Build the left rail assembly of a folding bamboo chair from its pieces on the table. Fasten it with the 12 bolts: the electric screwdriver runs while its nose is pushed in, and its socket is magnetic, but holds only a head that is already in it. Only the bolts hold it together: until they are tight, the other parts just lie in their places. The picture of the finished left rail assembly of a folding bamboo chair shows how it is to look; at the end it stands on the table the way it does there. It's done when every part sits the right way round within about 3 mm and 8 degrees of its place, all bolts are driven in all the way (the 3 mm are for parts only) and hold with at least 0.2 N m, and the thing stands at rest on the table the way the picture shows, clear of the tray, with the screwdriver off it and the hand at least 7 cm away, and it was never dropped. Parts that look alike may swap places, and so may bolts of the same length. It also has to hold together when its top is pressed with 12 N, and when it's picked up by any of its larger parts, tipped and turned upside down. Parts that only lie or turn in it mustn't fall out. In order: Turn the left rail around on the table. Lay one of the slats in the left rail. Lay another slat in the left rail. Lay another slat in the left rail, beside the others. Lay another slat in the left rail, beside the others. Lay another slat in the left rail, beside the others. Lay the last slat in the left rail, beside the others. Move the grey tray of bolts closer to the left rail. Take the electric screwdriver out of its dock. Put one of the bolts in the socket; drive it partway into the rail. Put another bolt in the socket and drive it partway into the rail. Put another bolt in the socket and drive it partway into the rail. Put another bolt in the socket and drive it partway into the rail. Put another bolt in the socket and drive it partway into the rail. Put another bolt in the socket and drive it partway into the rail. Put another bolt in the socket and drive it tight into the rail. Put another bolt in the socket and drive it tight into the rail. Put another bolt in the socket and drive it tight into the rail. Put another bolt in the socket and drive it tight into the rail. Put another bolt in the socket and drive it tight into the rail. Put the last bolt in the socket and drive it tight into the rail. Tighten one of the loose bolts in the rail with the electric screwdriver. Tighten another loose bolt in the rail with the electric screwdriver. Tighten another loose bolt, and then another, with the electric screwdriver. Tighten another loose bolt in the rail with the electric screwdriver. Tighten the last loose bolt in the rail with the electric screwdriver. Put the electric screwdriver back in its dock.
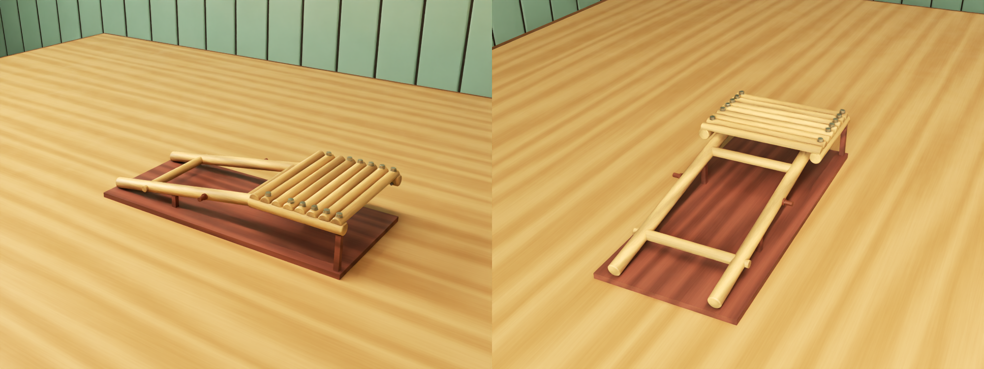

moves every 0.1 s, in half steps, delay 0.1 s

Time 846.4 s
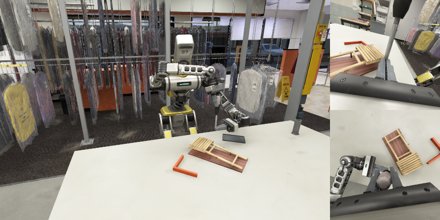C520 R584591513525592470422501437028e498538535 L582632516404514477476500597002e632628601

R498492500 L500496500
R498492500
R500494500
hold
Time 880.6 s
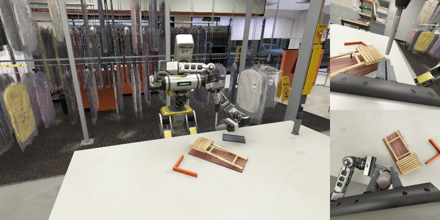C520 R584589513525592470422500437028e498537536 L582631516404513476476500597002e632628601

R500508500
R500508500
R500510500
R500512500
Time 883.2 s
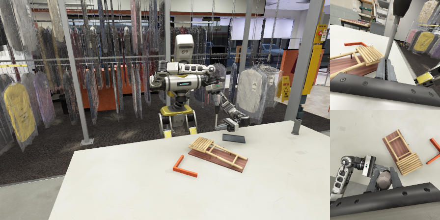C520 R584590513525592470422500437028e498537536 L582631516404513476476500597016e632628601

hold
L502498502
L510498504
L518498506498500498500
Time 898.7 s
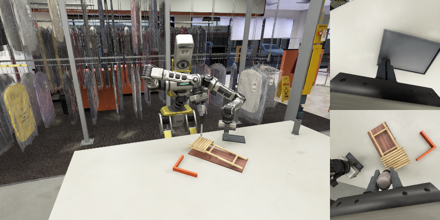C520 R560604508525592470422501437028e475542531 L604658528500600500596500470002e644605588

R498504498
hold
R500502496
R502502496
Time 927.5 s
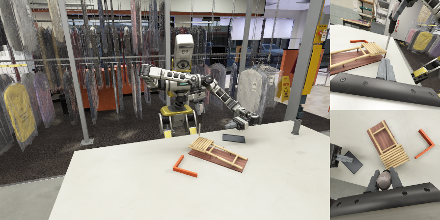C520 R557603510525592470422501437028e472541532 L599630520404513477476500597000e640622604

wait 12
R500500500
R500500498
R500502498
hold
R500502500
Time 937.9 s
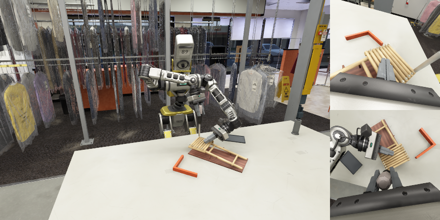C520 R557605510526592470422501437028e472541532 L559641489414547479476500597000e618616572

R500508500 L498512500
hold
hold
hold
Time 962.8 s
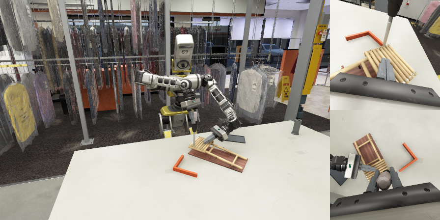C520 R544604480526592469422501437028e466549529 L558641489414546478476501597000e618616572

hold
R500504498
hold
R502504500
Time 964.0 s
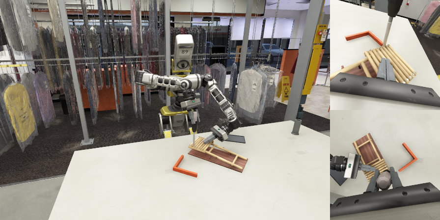C520 R544604480525592469422500437028e466549529 L558641489414546478476501597000e618616572

hold
R500506498
hold
R500508500
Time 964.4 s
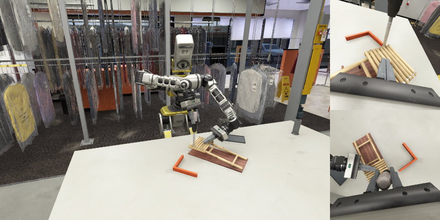C520 R544605480525592470422501437028e466550529 L558641489414546478476501597000e618616572

R500510500
hold
hold
hold
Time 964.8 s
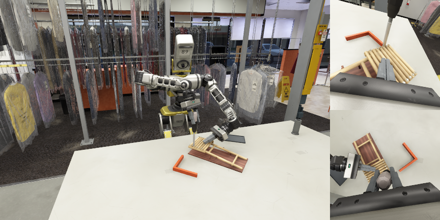C520 R544605480525592469422500437028e466550529 L558641489414546478476501597000e618616572

hold
R500508498e502496500
hold
hold
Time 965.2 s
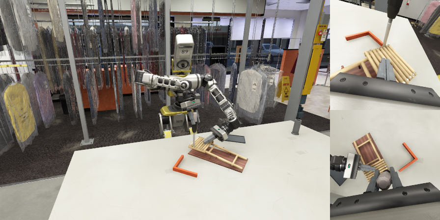C520 R544605480525592470422501437028e466549529 L558641489414546478476501597000e618616572

hold
hold
hold
hold
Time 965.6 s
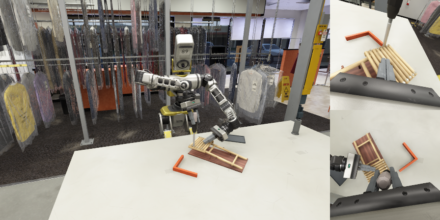C520 R544605480525592470422501437028e466549529 L558641489414546478476501597000e618616572

R500508498
hold
R498508500
R498510500
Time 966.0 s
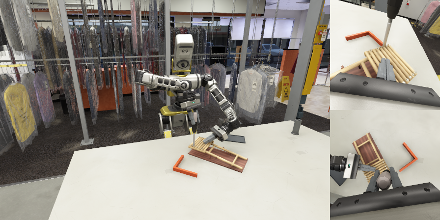C520 R544605480525592469422501437028e466549529 L558641489414546478476501597000e618616572

hold
hold
hold
R500508498
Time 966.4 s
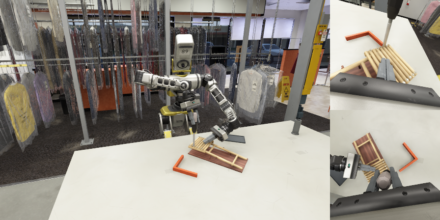C520 R544606480526592469422501437028e465549529 L558641489414546478476501597000e618616572

hold
hold
hold
hold
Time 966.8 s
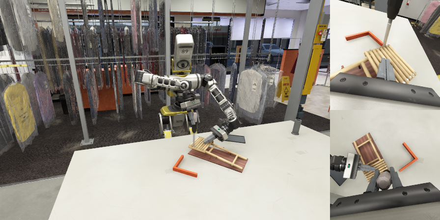C520 R544606480526592470422501437028e465549529 L558641489414546478476501597000e618616572

hold
hold
R500508500
hold
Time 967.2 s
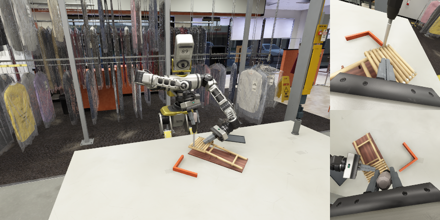C520 R544606480525592470422501437028e466549529 L558641489414546478476501597000e618616572

hold
hold
R498508498
R500510498
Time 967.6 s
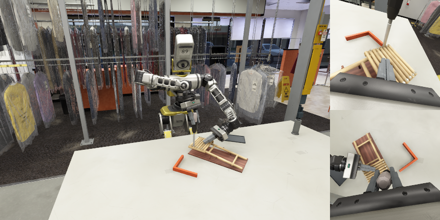C520 R544606480526592469422501437028e465549529 L558641489414546478476501597000e618616572

hold
hold
hold
hold
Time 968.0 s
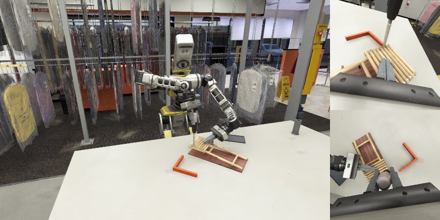C520 R544606480525592470422501437028e466550529 L558641489414546478476501597000e618616572

hold
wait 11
R500506498
R500502498
R500498498
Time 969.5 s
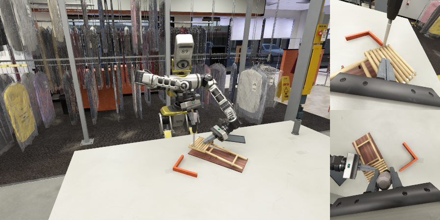C520 R544606480525592470422501437028e466549529 L558641489414546478476501597000e618616572

R500492498
R504488496
R510486492
R514488490
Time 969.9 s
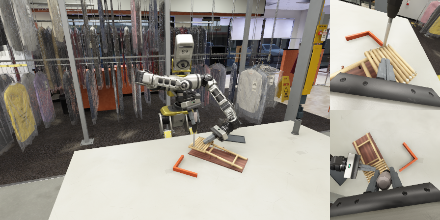C520 R544604479525592470422501437028e466549529 L558641489414546478476501597000e618616572

R512500492
R506504494
R504504498
R502504500
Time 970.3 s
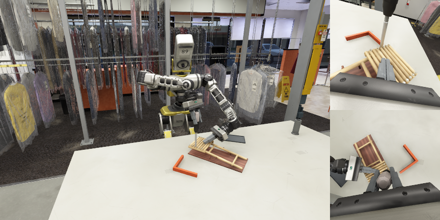C520 R546604478525592470422501437028e469550529 L558641489414546478476501597000e618616572

hold
R500502500
hold
hold
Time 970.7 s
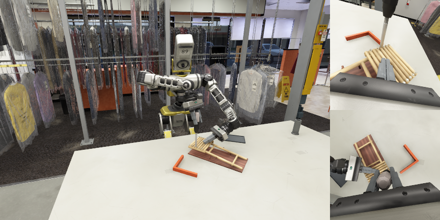C520 R546605478525592470422500437028e469550528 L558641489414546478476501597000e618616572

hold
hold
hold
hold
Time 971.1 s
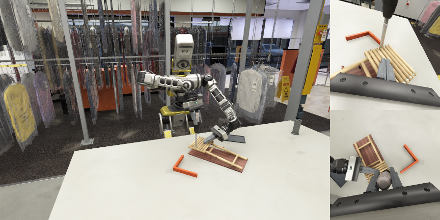C520 R546605478525592470422501437028e469550528 L558641489414546478476501597000e618616572

hold
hold
R500500500
R500502500
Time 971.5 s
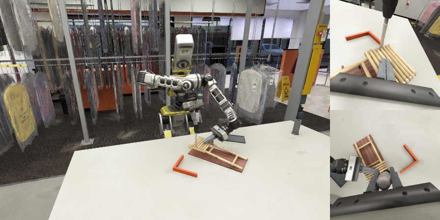C520 R546605478525592470422501437028e469550528 L558641489414546478476501597000e618616572

R500506500
R500508500
R500510498
hold
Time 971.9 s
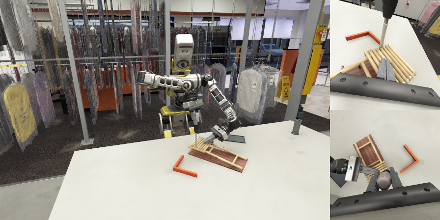C520 R546605478525592469422500437028e469550528 L558641489414546478476501597000e618616572

R500510498
hold
hold
hold
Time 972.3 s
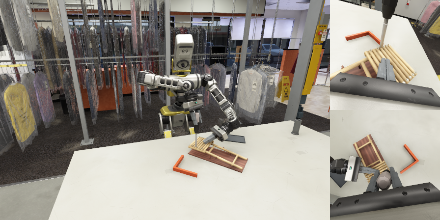C520 R546605478525592470422500437028e469550528 L558641489414546478476501597000e618616572

hold
R500510500
hold
hold
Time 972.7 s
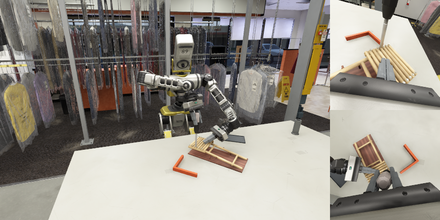C520 R546605478525592469422500437028e469550528 L558641489414546478476501597000e618616572

hold
R500512498
hold
hold
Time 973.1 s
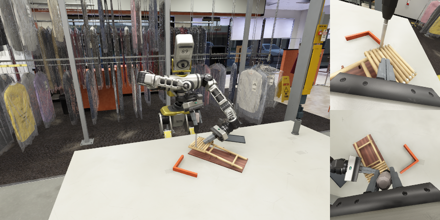C520 R546606478525592470422500437028e469550528 L558641489414546478476501597000e618616572

hold
hold
hold
hold
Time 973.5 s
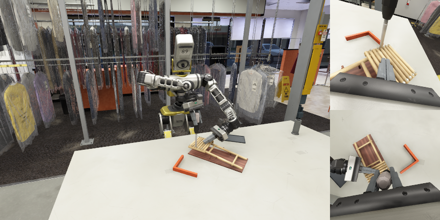C520 R546606478525592470422500437028e469550528 L558641489414546478476501597000e618616572

hold
hold
hold
hold
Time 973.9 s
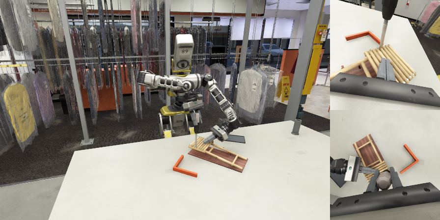C520 R546606478525592470422500437028e469550528 L558641489414546478476501597000e618616572

hold
hold
hold
hold
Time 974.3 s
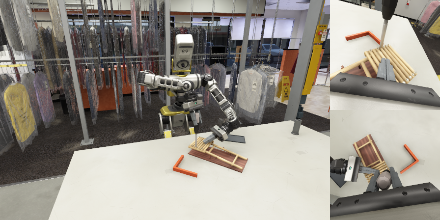C520 R546606478525592470422500437028e469550528 L558641489414546478476501597000e618616572

hold
hold
hold
hold
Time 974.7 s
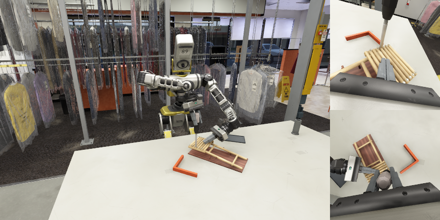C520 R546606478525592470422500437028e469550528 L558641489414546478476501597000e618616572

hold
hold
hold
hold
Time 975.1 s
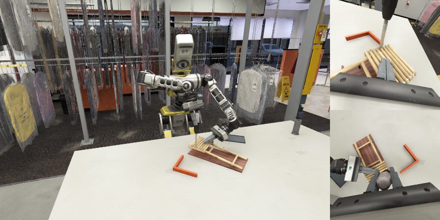C520 R546606478525592470422500437028e469550528 L558641489414546478476501597000e618616572

hold
R498512498
hold
R500512500
